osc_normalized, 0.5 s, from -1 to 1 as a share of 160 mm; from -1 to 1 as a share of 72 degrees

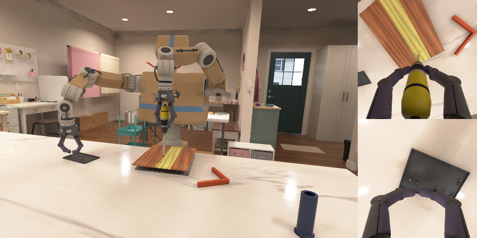R 464 -381 28, -10 0 -99, -13 99 2, 6, tips 0 -12 130, 0 11 130. L 458 88 209, -3 0 -100, 42 91 -1, 25, tips 0 21 145, 0 -20 146. Base. Camera 1320 361 378, -96 -24 -16, -24 97 4

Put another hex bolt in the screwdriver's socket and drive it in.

[0.002, -0.006, -0.027, -0.004, 0.001, 0.001, 0.92, 0.000, 0.000, 0.000, 0.000, 0.000, 0.000, -0.002, 0.000, 0.001, 0.000, 0.000, 0.000, 0.85, 0.000, 0.000, 0.000, 0.000, 0.000, 0.000, 0.000, 0.000, 0.000]
